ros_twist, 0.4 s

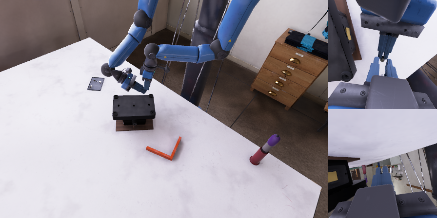R 346 -72 57, -45 77 -45, -86 -50 0, 4. L 338 -56 95, 4 -7 -100, -87 -50 0, 18. Base. Camera 935 494 835, -54 -38 -75, -65 75 9

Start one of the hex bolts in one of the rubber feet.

right_twist: {linear: {x: 0.000, y: 0.000, z: 0.000}, angular: {x: 0.00, y: 0.00, z: 0.00}}
right_gripper: {position: 0.000}
left_twist: {linear: {x: 0.001, y: -0.002, z: -0.022}, angular: {x: 0.00, y: 0.00, z: 0.00}}
left_gripper: {position: 0.018}
cmd_vel: {linear: {x: 0.000, y: 0.000}, angular: {z: 0.000}}
